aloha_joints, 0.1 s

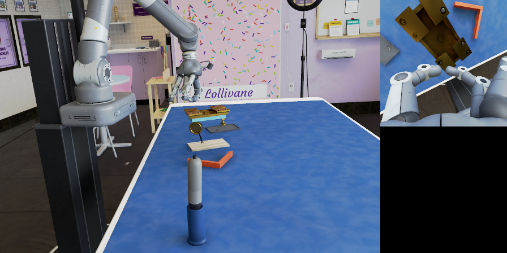R joints -90 17 -58 126 -16 57 120, 402 177 188, 8 -26 -96, -22 -95 23, 8, tips 0 -17 158, 30 124 157, 0 14 160, -30 123 158. Torso joints 712. Base. Camera 780 -1210 504, -26 92 -28, 96 26 -6
[-1.576, 0.302, -1.014, 2.208, -0.271, 0.989, 2.098, 0.05, 0.000, -0.017, 0.158, 0.030, 0.124, 0.157, 0.000, 0.014, 0.160, -0.030, 0.123, 0.158, 0.712, 0.000, 0.000, 0.000]

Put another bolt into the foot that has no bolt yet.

[-1.643, 0.219, -1.055, 2.189, -0.375, 1.072, 2.105, 0.05, 0.000, -0.017, 0.158, 0.030, 0.124, 0.157, 0.000, 0.014, 0.160, -0.030, 0.125, 0.156, 0.712, 0.000, 0.000, 0.000]
